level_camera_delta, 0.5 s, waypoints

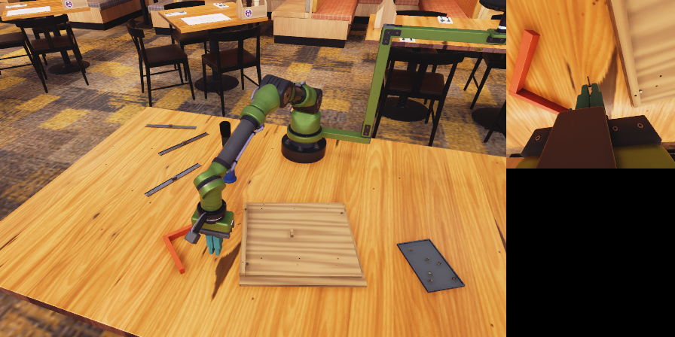R -115 688 564, -3 100 -1, 97 3 -23, 6. Camera 720, -1 60 80, 100 2 0

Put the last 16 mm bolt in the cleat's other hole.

R519480493453475530494
